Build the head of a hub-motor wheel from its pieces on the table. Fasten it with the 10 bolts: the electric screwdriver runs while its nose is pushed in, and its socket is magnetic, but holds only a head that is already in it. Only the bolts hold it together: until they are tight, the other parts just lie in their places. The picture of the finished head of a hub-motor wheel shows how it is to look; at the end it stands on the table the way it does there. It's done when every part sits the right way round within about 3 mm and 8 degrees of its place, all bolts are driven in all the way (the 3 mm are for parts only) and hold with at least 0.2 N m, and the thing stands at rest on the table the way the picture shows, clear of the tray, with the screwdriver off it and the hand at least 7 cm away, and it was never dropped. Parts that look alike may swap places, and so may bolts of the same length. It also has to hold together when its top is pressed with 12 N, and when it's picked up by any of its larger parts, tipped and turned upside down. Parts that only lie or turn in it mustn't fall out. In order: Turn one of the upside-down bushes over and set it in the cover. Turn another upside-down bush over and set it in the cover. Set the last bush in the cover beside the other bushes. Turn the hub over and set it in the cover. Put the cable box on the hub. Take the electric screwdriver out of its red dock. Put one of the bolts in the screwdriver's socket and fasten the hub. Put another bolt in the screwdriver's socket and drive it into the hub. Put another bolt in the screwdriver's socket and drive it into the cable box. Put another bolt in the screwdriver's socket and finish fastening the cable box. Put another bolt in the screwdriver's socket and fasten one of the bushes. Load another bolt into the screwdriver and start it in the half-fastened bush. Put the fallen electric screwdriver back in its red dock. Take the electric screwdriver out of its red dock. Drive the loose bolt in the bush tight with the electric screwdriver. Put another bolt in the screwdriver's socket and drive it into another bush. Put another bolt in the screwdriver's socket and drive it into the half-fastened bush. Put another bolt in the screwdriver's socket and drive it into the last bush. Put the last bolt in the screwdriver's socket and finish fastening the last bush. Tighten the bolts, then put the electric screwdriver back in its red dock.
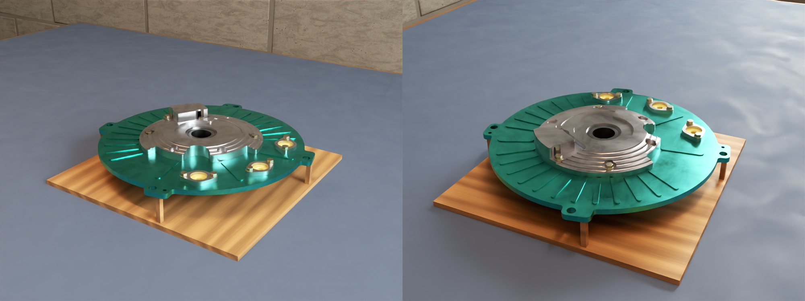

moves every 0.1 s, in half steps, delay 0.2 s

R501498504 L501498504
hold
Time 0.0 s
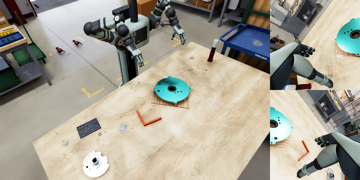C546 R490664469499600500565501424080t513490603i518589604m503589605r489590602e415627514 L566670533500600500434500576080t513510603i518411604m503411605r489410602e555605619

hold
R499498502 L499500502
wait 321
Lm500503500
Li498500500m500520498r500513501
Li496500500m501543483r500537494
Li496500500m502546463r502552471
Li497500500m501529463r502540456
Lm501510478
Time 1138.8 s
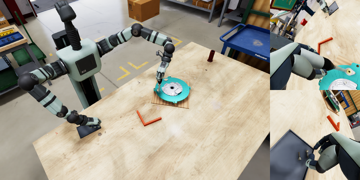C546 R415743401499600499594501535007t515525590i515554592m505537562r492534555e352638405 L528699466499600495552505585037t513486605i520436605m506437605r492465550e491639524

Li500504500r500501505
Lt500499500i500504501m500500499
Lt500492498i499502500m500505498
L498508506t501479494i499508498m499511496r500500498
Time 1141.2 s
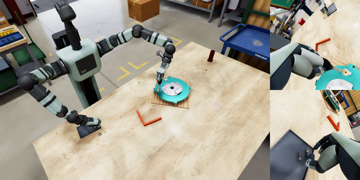C546 R414743401499600500594501535007t515525590i515554592m505537562r492534555e352638405 L528701467496600500552502586027t513480604i520440605m505441605r491464547e493641524

hold
Lt502469488
Lm500516494
L497510503t494469487i499516495
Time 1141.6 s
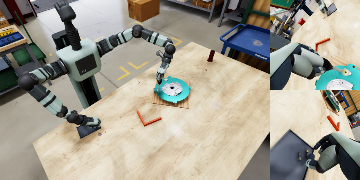C546 R414743401499600500594501535007t515525590i515554592m505537562r492534555e352638405 L528701467496600500552502586026t515480604i519440605m504442605r491464547e493641524

Lt489469487m501512495
L496508505
Lm501514494
Lt499469488i499514496m501516494
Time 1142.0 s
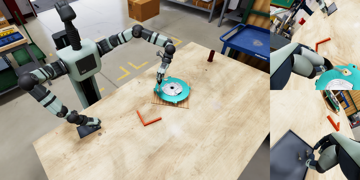C546 R415743401499600499594501535007t515525590i515554592m505537562r492534555e352638405 L528701467496600500551503586026t516481604i519441605m504443605r491464547e492641524

hold
L499510504
hold
hold
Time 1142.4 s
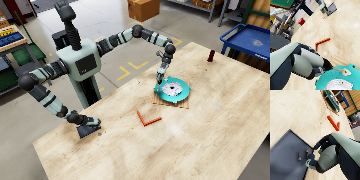C546 R415743401499600500594501535007t515525590i515554592m505537562r492534555e352638405 L528701467496600500552502586027t512481604i521441605m506441606r491463547e493641524

hold
Lt501468488
hold
Lt502469488e498496506
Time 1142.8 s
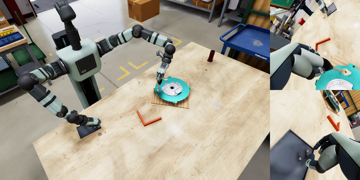C546 R414743401499600500594501535007t515525590i515554592m505537562r492534555e352638405 L528701467496600500552502586027t511481604i521441605m506441606r491463547e493641524

L497504503m498516494
L496498505t502470489i498513496
L499488504
L499478502500498500500
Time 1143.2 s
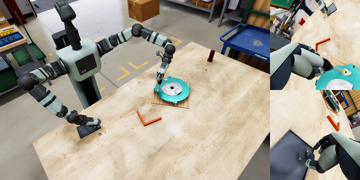C546 R414743401499600500594501535007t515525590i515554592m505537562r492534555e352638404 L528701467496600500552502586027t511481604i521441605m506441606r491463547e492639525

L499474502
L497474503
L496484501
hold
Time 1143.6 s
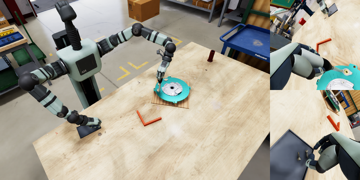C546 R415743401499600500594501535007t515525590i515554592m505537562r492534555e352638405 L528697467495600500551502586027t511481604i521441605m504441606r491463547e492638527

L497498501t503471489
hold
hold
hold
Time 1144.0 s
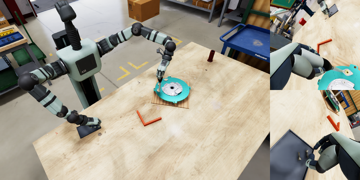C546 R415743401499600500594501535007t515525590i515554592m505537562r492534555e352638404 L528696467496600500551502586027t512481604i521441605m504441606r491463547e492638527

L496496501
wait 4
Li497513496
hold
hold
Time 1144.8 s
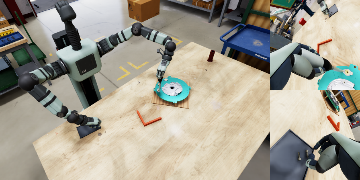C546 R415743401499600499594501535007t515525590i515554592m505537562r492534555e352638404 L528696467496600500551502586027t512481604i521441605m504441606r491463547e492638527

Lm501515494
hold
R497500501500498500500t500498500i500502500
R498506499500494500500
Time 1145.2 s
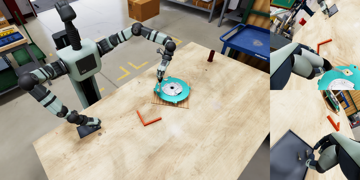C546 R415743401499600500594501535007t515525590i515554592m505537562r492534555e352638404 L528696467496600500551502586027t512481604i519441605m505441606r491463547e492638527

R498514499501492498500i500501500 Lt503471489
R498520499501492498500
R498520499500492500500
R498516499
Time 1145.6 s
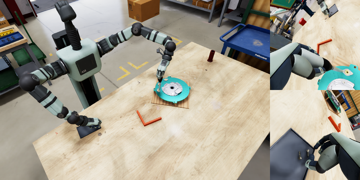C546 R415744401499600500592501538009t515524590i515555592m505537562r492534555e353640404 L528696467496600500551502586027t512481604i519441605m506441606r491463547e492638527

R497510501
hold
R497502501
R497500501i500499500
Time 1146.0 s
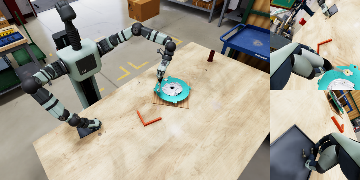C546 R415748400499600500591501542010t515524590i515555592m505537562r492534555e355643402 L528696467496600500551502586027t512481604i519441605m506441606r491463547e492638527

Rt500504500i500496500
Rt500505500i500495500
Ri500495500
hold
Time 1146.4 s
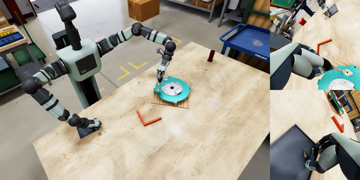C546 R415748400499600500591501542008t515524590i515554592m505537562r492534555e355643402 L528696467496600500551502586027t512481604i519441605m506441606r491463547e492638527

hold
Rt500501500i500499500
Rt500498500
Rt500501499i501496498m500500499r500500499 Lm499515494
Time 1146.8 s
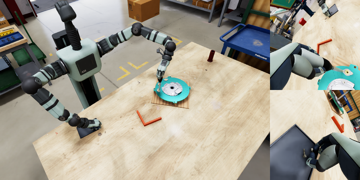C546 R415748400499600500591501541002t515529590i515550592m505537562r492534555e355643402 L528696467496600500551502586027t512481604i519441605m506441606r491463547e492638527

Rt500504498i501494497m500500497r500500497
Rt500505498i501494497 Lt503471490
Rt501505498m500500497r500500498
Ri500499500m500500497r500500498
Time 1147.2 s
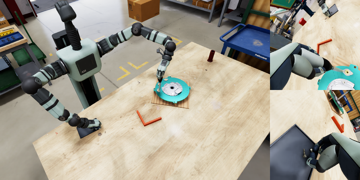C546 R415748400499600500591501541000t515531589i516545590m505537560r492534554e355643402 L528696467496600500551502586027t512481604i519441605m505441606r491463547e492638527

Rr500500498
Rt500502500m500500497r500500498
Rt500502500r500500498
Rt500500501m500500498r500500498
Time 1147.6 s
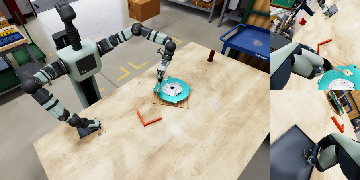C546 R415748400499600500591501541000t515533588i516544589m505537557r492534551e355643402 L528696467496600500551502586027t513481604i519441605m505441606r491463547e492638527

Rt500499501i500500501m500501499r500501498
R497502501r500501499
Rt500499501i500501501m500500502r500500502
R497500501t500501502i500501501m500499508r500499507
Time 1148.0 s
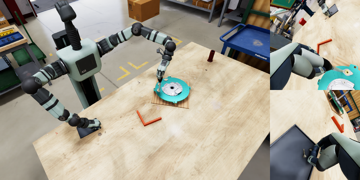C546 R415748400499600500591501541000t515534589i516544590m505537554r492534549e355643402 L528696467496600500551502586027t513481604i519441605m505441606r491463547e492638527

Rt500503502 Lt502471489
hold
Rt500501501
Rt500500499i500497498
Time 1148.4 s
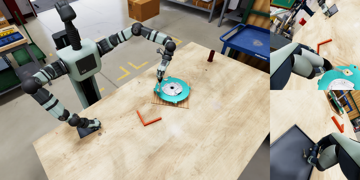C546 R415748400499600500591501541000t515534590i516546592m505536561r492534554e355643402 L528696467496600500551502586027t513481604i519441605m505441606r491463547e492638527

Rt501502498i501495497m500500498r500500498
Rt501504497i501493496m500500497
Rt501505497i501492496r500500497e516498503
Rt501507496i502491495m500500497
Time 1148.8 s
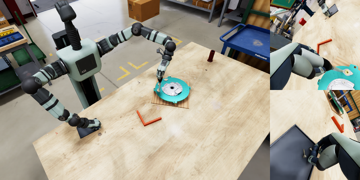C546 R415748400499600500591501541000t515535589i516546591m505536562r492534555e355643402 L528696467496600500551502586027t513481604i519441605m505441606r491463547e492638527

Rt501508496r500500498
Rm500500497r500500498
Rt501509496i502491495r500500498
Rm500500497r500500498
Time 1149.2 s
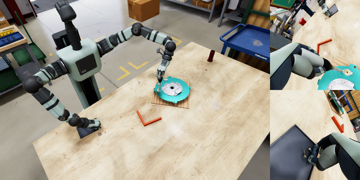C546 R415748401499600500591501542000t515535589i516543591m505536558r492534552e357642403 L528696467496600500551502586027t513481604i519441605m505441606r491463547e492638527

Rr500500498
Rm500500498r500501498
Rm500501498r500501498
hold
Rr500501499
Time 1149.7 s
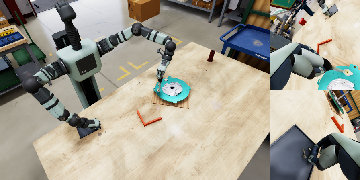C546 R415748401499600500591501541000t515536589i516543591m506537554r492535548e357642403 L528696467496600500551502586027t513481604i519441605m505441606r491463547e492638527

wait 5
Lt501471490
hold
hold
hold
Rt501505497i501495496m500500502r500500502
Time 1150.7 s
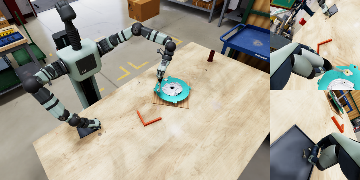C546 R415748401499600500591501541000t515536589i516543591m506537553r492536547e357642403 L528696467496600500551502586027t512481604i519441605m505441606r491463547e492638527

Rt500497500i500502499m500499506r500498505
Rt500493501i499507500m500498506r500498506
Rt500493502i499507501m500500507r500498506
Rt500493502r500500504 Lt502471489
hold
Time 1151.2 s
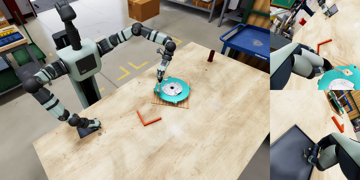C546 R415748400499600500591501541000t515534588i516546590m506536558r492534552e357642403 L528696467496600500551502586027t512481605i519441605m505441606r491463547e492638527

Rt500499500
hold
R497496501
R497492501
